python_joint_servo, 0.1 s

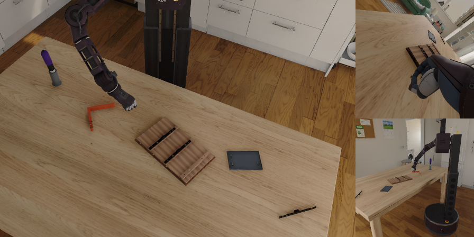R joints 62 48 -109 81 -57 23 109, 444 -176 73, 0 0 -100, 32 95 0, 0, tips 15 34 90, 16 45 91, 5 37 53, -9 36 48, -18 35 43. Torso joints 791. Base. Camera 1386 -20 1208, -62 5 -79, 1 100 6
arm.servo_j([1.090, 0.845, -1.907, 1.414, -0.997, 0.405, 1.907])
arm.gripper.move(0.000)
arm.move_thumb(0.015, 0.034, 0.090)
arm.move_index(0.016, 0.045, 0.091)
arm.move_middle(0.005, 0.037, 0.053)
arm.move_ring(-0.009, 0.036, 0.048)
arm.move_little(-0.018, 0.035, 0.043)
torso.move(0.791)
base.move(0.000, 0.000, 0.000)

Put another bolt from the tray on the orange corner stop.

arm.servo_j([1.093, 0.842, -1.910, 1.413, -1.000, 0.405, 1.912])
arm.move_thumb(0.015, 0.037, 0.088)
arm.move_index(0.017, 0.040, 0.088)
arm.move_little(-0.018, 0.034, 0.043)
base.move(-0.006, -0.008, -0.010)
